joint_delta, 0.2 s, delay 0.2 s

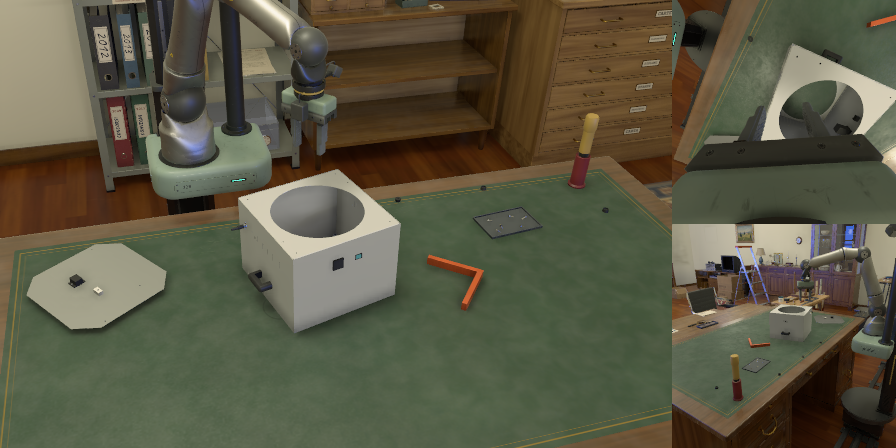R joints -19 16 10 91 -3 74 79, 477 225 288, -1 0 -100, 76 65 0, 52. Torso joints 430. Base. Camera 1854 -133 1065, -79 24 -57, 28 96 2

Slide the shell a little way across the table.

R504503453565513431681500
